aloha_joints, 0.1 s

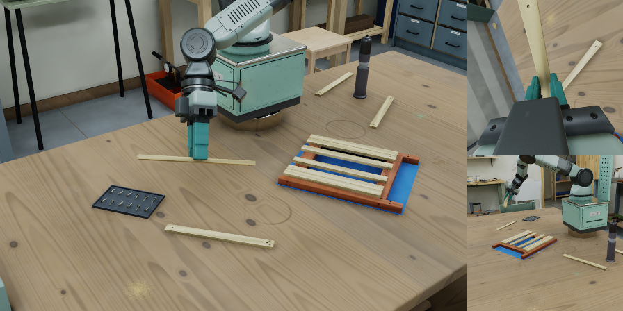R joints 3 63 -66 110 114 53 -24, 416 -452 212, 50 -35 -79, -82 11 -57, 21. Camera 1258 -960 778, -71 50 -50, 58 82 0
[0.057, 1.091, -1.158, 1.918, 1.986, 0.927, -0.421, 0.22]

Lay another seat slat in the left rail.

[-0.010, 1.106, -1.147, 1.883, 2.093, 0.874, -0.417, 0.00]
